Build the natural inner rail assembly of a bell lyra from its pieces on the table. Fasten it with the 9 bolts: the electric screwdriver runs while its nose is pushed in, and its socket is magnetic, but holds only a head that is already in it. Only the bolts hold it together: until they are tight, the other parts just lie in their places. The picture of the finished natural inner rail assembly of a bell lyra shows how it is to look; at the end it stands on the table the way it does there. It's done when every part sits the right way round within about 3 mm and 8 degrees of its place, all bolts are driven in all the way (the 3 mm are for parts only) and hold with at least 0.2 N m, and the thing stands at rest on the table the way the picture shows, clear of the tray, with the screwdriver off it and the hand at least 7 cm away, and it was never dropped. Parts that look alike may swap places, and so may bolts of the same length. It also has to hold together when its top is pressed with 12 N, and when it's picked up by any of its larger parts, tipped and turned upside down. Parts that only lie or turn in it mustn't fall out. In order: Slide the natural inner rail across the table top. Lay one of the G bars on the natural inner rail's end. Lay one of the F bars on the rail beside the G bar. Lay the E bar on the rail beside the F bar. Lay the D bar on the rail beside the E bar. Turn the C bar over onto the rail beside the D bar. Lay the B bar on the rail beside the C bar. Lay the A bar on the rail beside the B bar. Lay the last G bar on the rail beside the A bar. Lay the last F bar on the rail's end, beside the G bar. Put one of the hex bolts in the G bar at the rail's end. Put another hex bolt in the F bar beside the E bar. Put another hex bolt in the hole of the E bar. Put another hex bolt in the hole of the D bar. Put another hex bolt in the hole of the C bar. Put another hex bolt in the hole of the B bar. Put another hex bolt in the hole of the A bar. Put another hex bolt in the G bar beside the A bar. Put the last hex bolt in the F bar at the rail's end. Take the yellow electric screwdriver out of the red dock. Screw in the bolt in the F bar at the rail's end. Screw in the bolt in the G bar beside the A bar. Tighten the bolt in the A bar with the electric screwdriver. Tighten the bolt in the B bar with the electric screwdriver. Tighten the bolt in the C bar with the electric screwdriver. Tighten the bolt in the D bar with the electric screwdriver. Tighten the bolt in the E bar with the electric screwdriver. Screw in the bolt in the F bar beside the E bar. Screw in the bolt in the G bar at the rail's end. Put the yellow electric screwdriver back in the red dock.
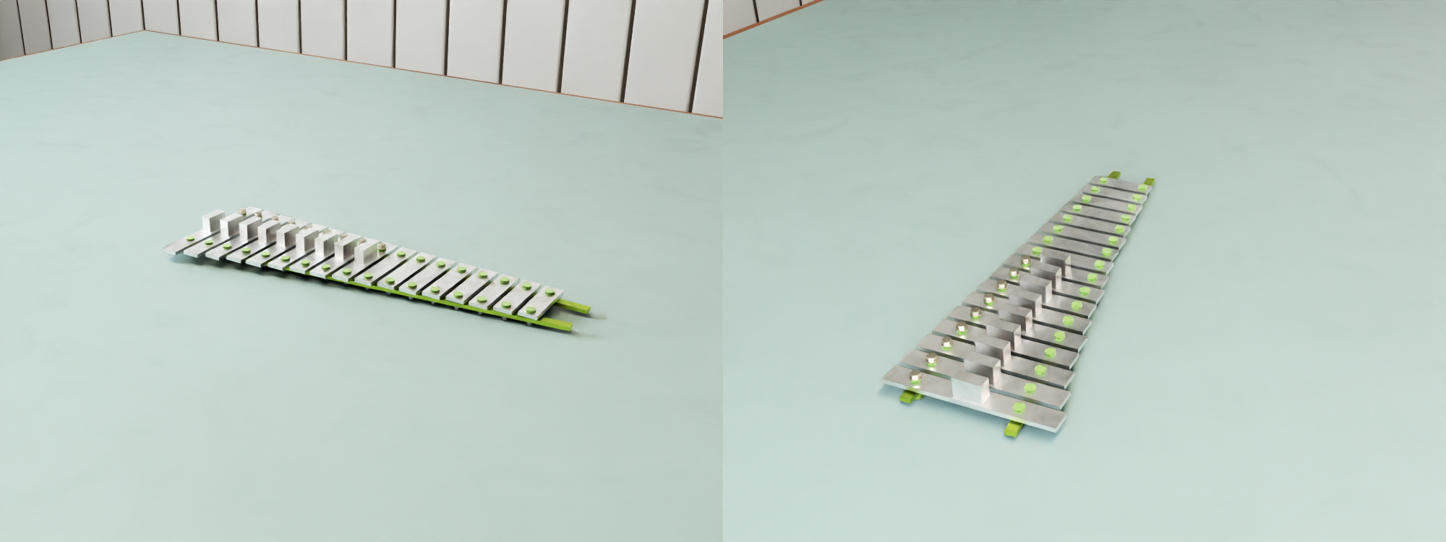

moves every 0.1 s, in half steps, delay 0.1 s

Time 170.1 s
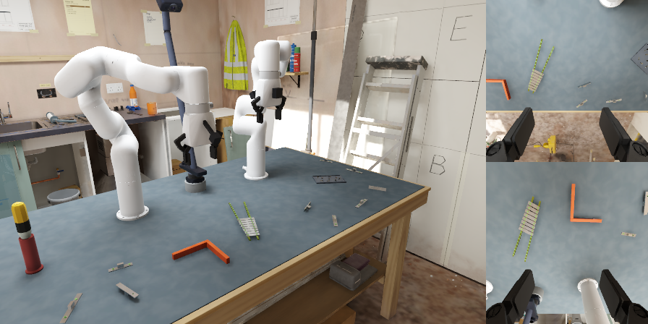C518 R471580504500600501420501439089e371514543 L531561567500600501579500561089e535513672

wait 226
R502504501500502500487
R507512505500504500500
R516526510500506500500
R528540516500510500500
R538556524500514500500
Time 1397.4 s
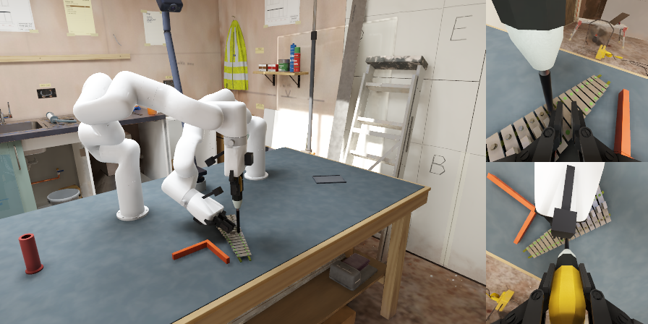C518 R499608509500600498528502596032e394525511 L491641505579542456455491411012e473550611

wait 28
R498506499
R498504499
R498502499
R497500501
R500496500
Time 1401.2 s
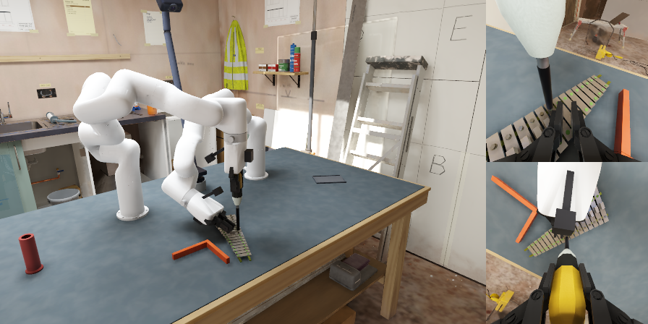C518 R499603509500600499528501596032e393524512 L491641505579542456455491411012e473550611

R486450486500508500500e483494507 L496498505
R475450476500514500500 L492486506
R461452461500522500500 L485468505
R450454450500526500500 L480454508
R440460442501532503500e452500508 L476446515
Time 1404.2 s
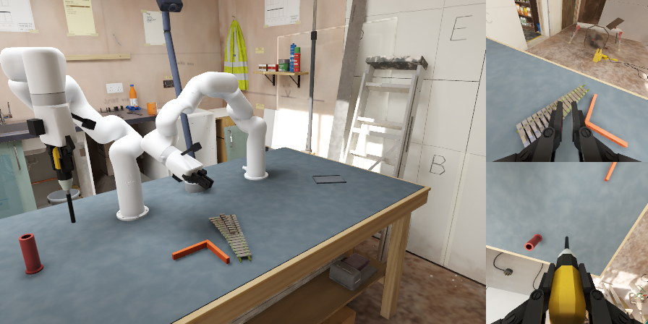C518 R380566458499600500579501438032e341529555 L474604515579543456455491411012e478533624

R398512523500540500500
R399512521500540500500
R408510520500536500500
R417512519500532500500e495510532
R431512516500528500500
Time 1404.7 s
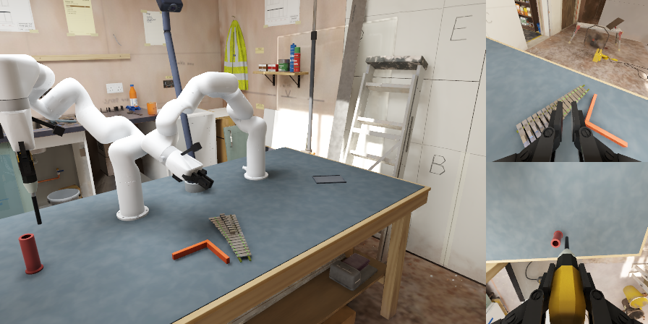C518 R353570464499600500551500414032e339532566 L474604515579543456455491411012e478533624

R449510512502520501500
R470506506500512500500
R484508503500506500500
R493510502
R498514499
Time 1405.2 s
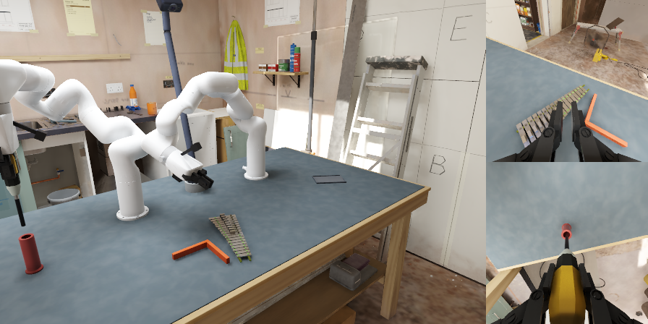C518 R343573466500600501538501408032e339533569 L474604515579543456455491411012e478533624

R500520500e492510504
R500530500
R500542500
R500554500
R500562500e486518510
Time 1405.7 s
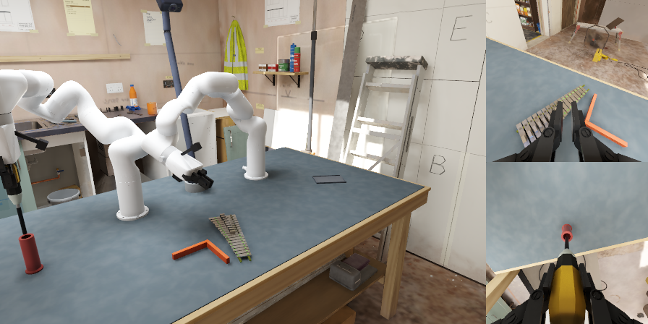C518 R343582466499600501538501408032e337535571 L474604515579543456455491411012e478533624

R502564501
R502564501
R500562500e487516506
R500552500
R500542500
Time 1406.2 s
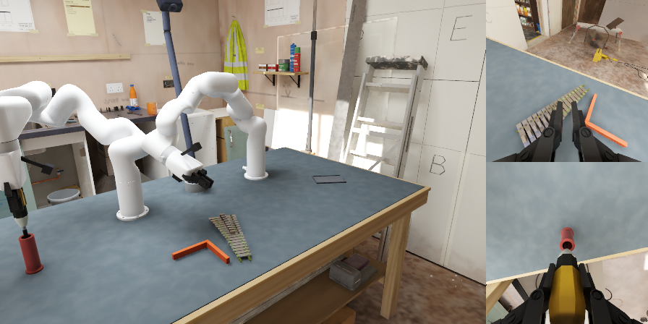C518 R343600466500600501538501408032e333540572 L474604515579543456455491411012e478533624

R503530499
R500522500
R500514500
R498508499
R500506500
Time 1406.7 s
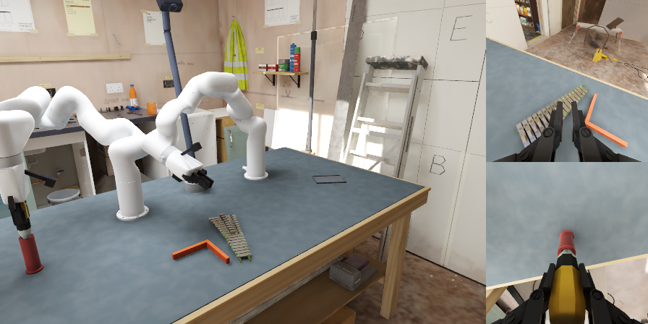C518 R343608466500600501538501408032e333540572 L474604515579543456455491411012e478533624

hold
hold
R500498500
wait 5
R500498500500502500519
R500500500
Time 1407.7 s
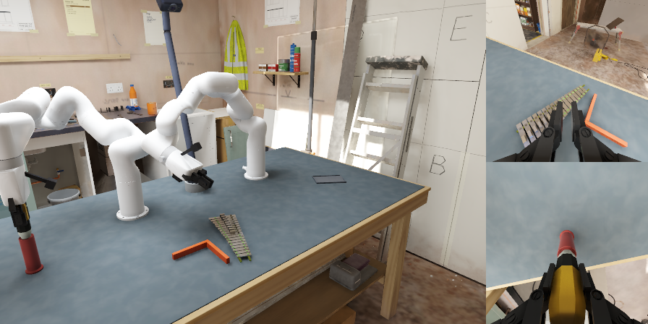C518 R343608466500600500538501407032e333540572 L474604515579543456455491411012e478533624

hold
hold
hold
hold
hold
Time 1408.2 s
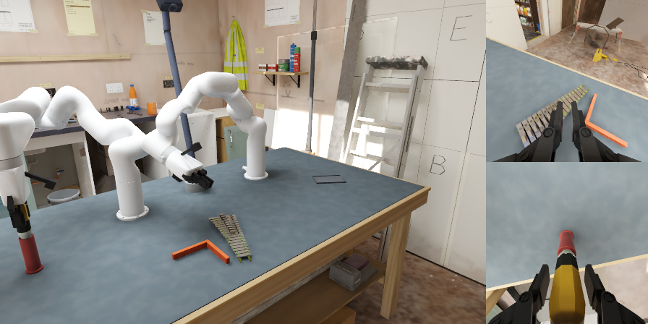C518 R343608466500600500538501407051e333540572 L474604515579543456455491411012e478533624

hold
R500500500
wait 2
R500496500
R500492500e496506501
R500482500
R500472500
R500456500
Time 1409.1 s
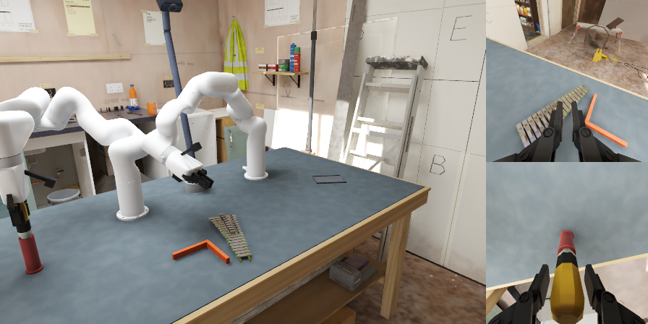C518 R343605466500600500538501407051e333540572 L474604515579543456455491411012e478533624

R499448502
R500446500e506492496
R501450498
R501464498
R501476498
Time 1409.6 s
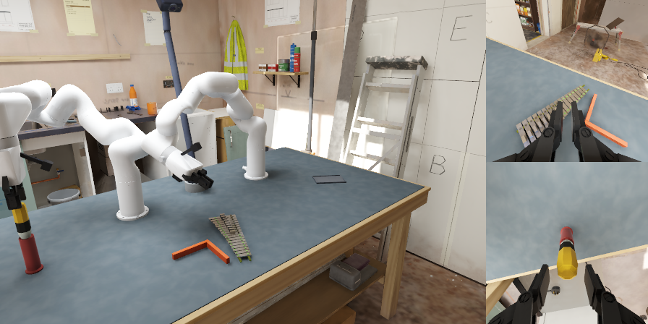C518 R343592466499600500538500407051e335537572 L474604515579543456455491411012e478533624

R499488502
R500494500
hold
hold
hold
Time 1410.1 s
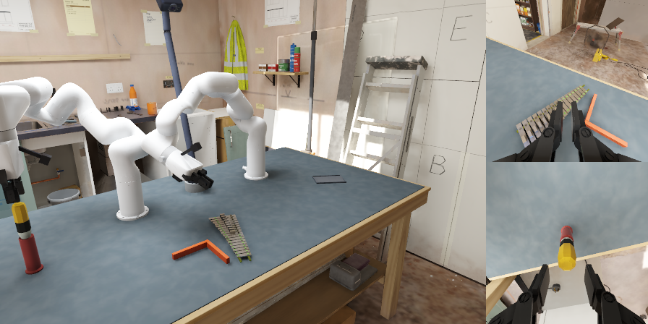C518 R343590466499600500538501407051e336537571 L474604515579543456455491411012e478533624

hold
hold
hold
hold
hold
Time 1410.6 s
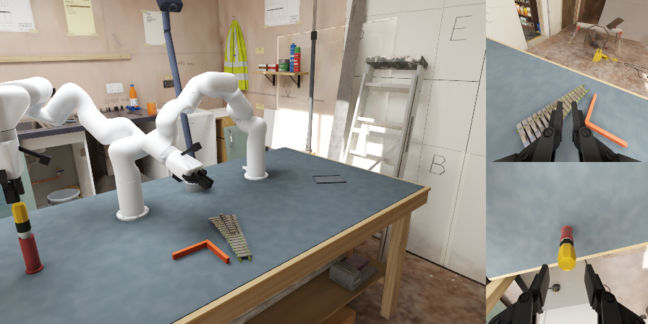C518 R343590466500600500538501407051e336537571 L474604515579543456455491411012e478533624

hold
hold
hold
hold
hold
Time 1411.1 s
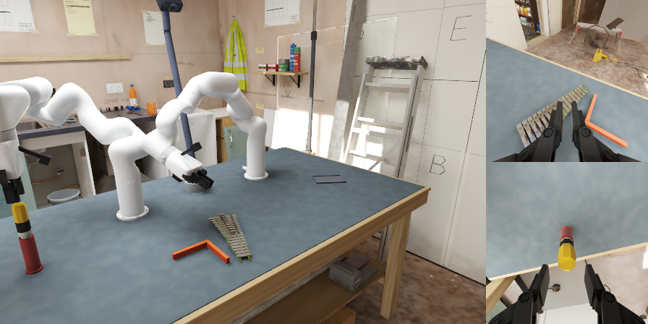C518 R343590466500600501538501407051e336537571 L474604515579543456455491411012e478533624

done
